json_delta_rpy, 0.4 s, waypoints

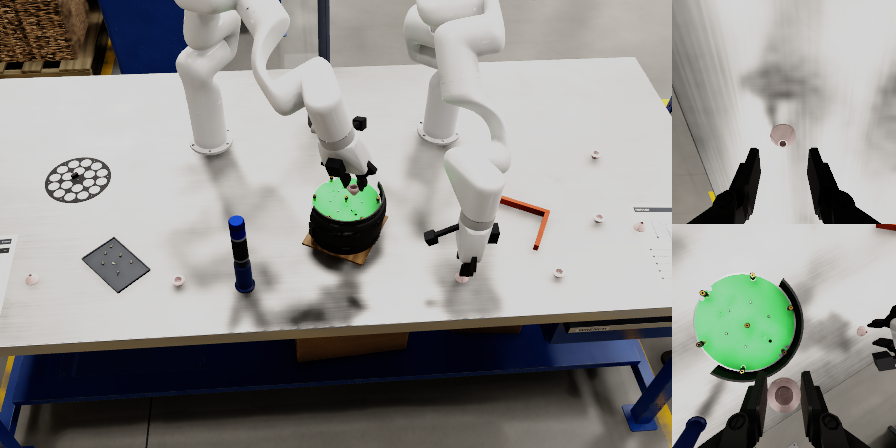R 481 29 246, -11 27 -96, 47 86 19, 31. L 591 290 68, 0 0 -100, -100 8 0, 44. Camera 1558 -117 1337, -65 7 -75, 8 100 2

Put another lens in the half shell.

{"right": {"position": {"x": -12.1, "y": 22.7, "z": -26.5}, "rotation": {"roll": -5.3, "pitch": 2.9, "yaw": 27.8}, "grip": 0.17}, "left": {"position": {"x": 0.0, "y": 0.1, "z": 0.0}}}
